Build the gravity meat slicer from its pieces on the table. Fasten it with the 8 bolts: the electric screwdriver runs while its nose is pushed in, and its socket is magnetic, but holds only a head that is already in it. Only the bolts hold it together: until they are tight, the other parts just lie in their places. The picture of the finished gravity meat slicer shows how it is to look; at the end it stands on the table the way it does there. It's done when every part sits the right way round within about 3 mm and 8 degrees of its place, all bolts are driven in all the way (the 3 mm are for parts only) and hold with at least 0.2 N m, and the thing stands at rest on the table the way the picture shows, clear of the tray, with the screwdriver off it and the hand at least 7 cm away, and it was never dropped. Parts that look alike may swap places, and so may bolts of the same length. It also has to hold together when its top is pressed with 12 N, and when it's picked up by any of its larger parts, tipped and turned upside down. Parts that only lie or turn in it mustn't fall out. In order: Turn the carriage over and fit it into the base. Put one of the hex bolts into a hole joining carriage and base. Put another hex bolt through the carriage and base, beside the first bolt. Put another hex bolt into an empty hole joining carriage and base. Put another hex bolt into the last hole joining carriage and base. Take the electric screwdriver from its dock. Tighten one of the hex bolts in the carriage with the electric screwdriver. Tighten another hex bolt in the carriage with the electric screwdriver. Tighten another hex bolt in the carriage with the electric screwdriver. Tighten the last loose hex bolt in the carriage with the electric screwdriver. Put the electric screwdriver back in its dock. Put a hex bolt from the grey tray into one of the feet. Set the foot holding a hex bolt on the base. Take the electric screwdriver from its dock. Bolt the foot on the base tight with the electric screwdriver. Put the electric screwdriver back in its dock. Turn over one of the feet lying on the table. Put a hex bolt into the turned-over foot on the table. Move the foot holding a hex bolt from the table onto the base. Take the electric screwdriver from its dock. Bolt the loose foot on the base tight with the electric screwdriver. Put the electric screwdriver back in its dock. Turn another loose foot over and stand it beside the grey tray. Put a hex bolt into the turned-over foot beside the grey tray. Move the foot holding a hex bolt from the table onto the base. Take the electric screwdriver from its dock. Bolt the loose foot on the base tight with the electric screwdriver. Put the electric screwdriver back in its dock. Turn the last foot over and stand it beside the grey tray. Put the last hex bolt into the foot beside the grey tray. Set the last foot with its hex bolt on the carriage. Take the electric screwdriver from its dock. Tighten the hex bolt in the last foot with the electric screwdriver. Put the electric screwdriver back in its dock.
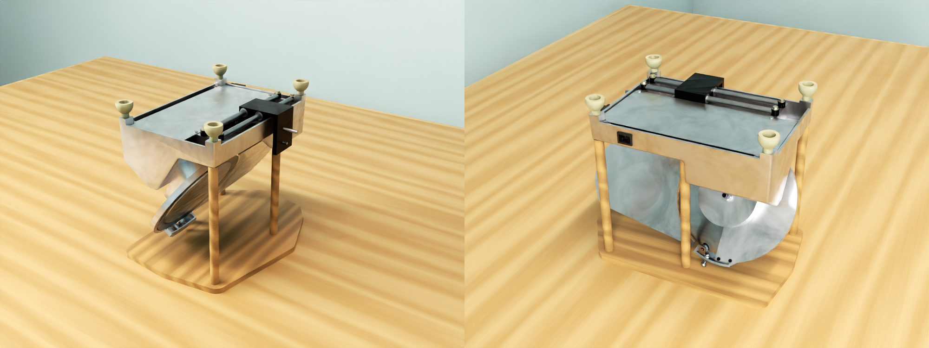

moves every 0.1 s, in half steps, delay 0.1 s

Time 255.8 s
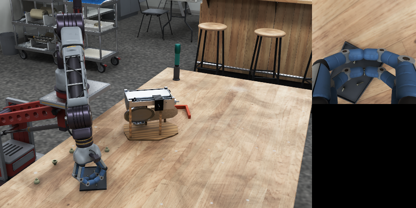C524 R446704527513599490420505440000t518494629i518505629m482508631r482491631e420582604

hold
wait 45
R502494504498498498500
R503488510496496498500
R505474518494490496500
R510464527491484493500
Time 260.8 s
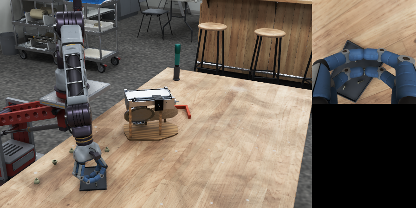C524 R447701529515598489422505437000t518494629i518505629m482508631r482491631e419579606

R513450537487478489500
R516440547485474487500
R518434552485472483500
R518434554485470483500
R518436554485470481500
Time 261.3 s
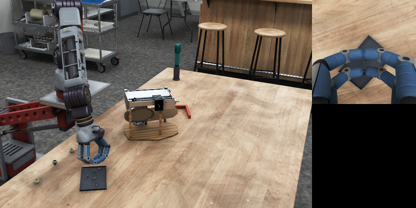C524 R452687540530594482439504421000t518494629i518505629m482508631r482491631e416563618

R516432553485470481500
R514432553486470479500
R514432551488468479500
R516434551490468477500
R520432550492470477500
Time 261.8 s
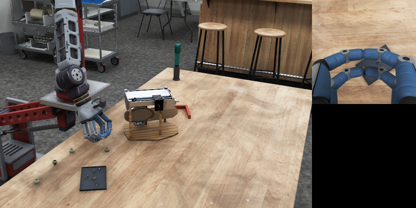C524 R456669554551584482462503408000t518494629i518505629m482508631r482491631e410550632

R520430552492470477500
R518430552492470477500
R518436554494470475500
R520442554496470476500
R523454560498468476500
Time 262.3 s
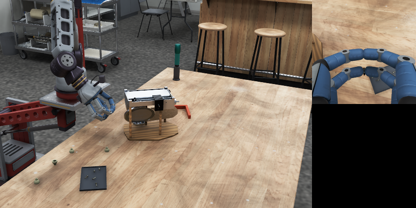C524 R461653566569572491484502401000t518494629i518505629m482508631r482491631e406544640

R523466566498468476500
R527482570500470476500
R528494574502470474500
R532504579502470474500
R534508581502470474500
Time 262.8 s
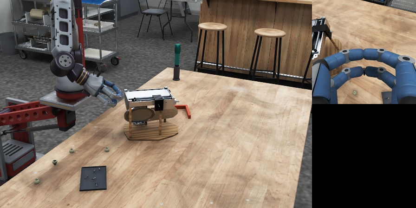C524 R468647584582556510511501401000t518494629i518505629m482508631r482491631e405543643

R534510583504470476500
R534512579508470477500
R532508577508470477500
R532506579508470477500
R530504579510470477500
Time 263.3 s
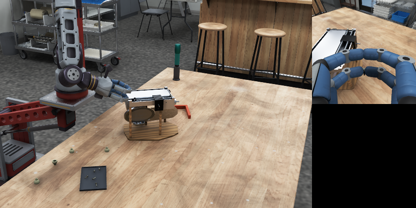C524 R477648608586535536539500408000t518494629i518505629m482508631r482491631e410548636

R530504579512470479500
R525504568510474481500
R522504558507478485500
R515504541507484489500
R510504529505490492500
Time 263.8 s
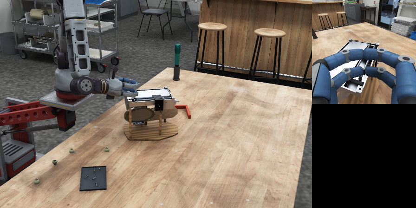C524 R483649624581519556557500418000t518494629i518505629m482508631r482491631e418553630

R503502514
R502502506
hold
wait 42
R500504500
R500510500
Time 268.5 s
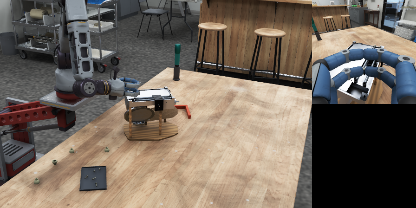C524 R483649626580517557558499419000t518494629i518505629m482508631r482491631e419554630

R498516498
R498520498
R498522498
R500520500
R500512500
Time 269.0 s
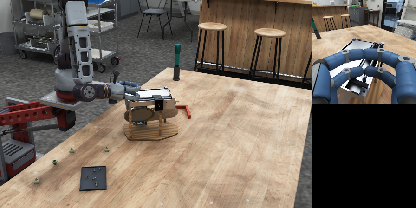C524 R483654626580517557558500419000t518494629i518505629m482508631r482491631e420557626

R500506500
R500504500
hold
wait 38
R500504500
R500506500
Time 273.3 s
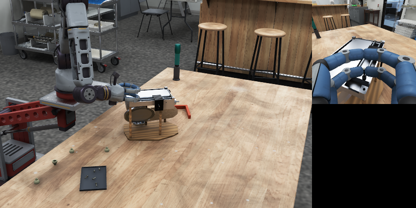C524 R483655626580517557558499419000t518494629i518505629m482508631r482491631e420557626

R500508500500500502500
R500506500
hold
hold
hold
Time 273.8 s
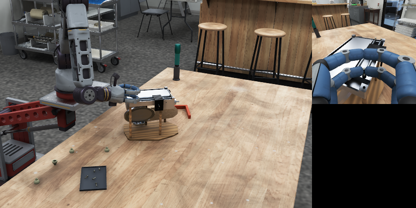C524 R483657626580518557558500419000t518494629i518505629m482508631r482491631e421558625

hold
hold
hold
hold
R500502500
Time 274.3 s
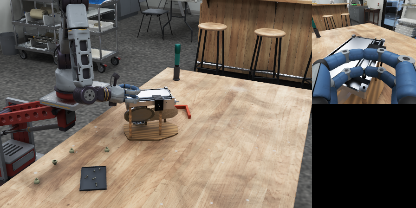C524 R483657626580518557558500419000t518494629i518505629m482508631r482491631e420558625

R500504500
hold
hold
hold
hold
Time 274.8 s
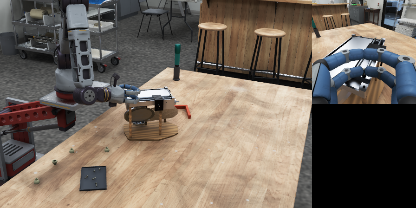C524 R483657626580518557558500419000t518494629i518505629m482508631r482491631e421558625

hold
hold
hold
Ri500494496r500510494
Rt500501499i500498498m500494496r500506496
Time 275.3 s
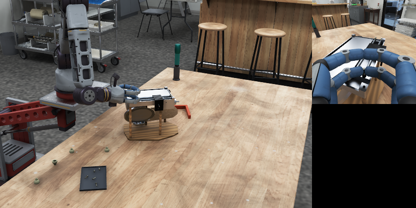C524 R483657626580518557558500419000t518494629i518505629m482508631r482491631e421558625

Rt500496501i500504501m500501499r500500499
Rt500493502i500507502m500504500r500496500
Ri500507502m500505500
Rr500496500
Rt500499500
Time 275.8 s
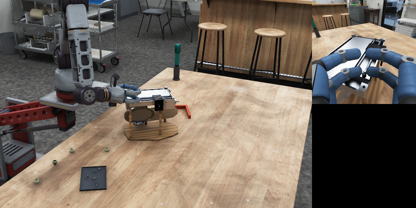C524 R483657626580518557558500419009t518487631i518512630m482513630r482488631e421558625

hold
hold
hold
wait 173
R500496500
R500494498
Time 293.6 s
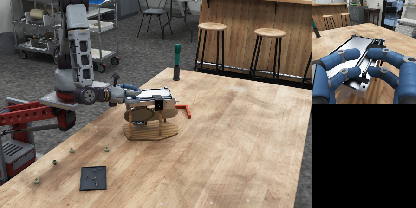C524 R483657626580518557558500419010t518487631i518513631m482513631r482487630e421558625

R500490500
R498486500
R498480498502498502500
R497482492503498508500t500498500i500502500m500502500r500498500
R495488486507500517500t500494500i500506500m500505500r500494500
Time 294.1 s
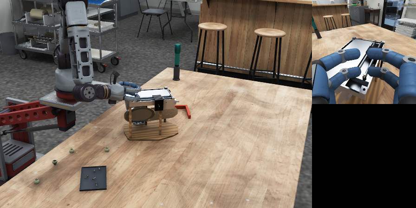C524 R483653625579519558559502419011t518487631i518513631m482514631r482486630e419556627

R490498475512500525500m500505500
R485512465517500537500m500504500
R480522454520502548500
R476530446520504556500
R475534440519506560500
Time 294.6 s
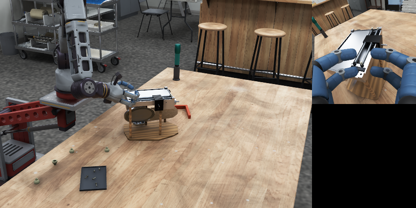C524 R478657616570537561552533421022t518481631i518519631m482519631r482481630e418555627

R475536440517510562500
R475536442515514561500
R474536444511518561500
R472536444507522561500
R474536444503524558500
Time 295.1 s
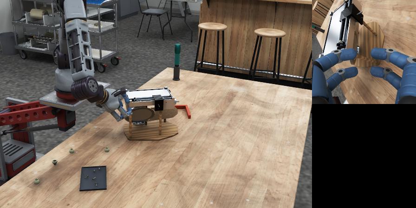C524 R471667601551562559515561423022t518481631i518519631m482519631r482481630e419558624

R475538442500526556500
R475540440498530556500
R473540438494534554500
R471540438490538551500
R469540437486542549500
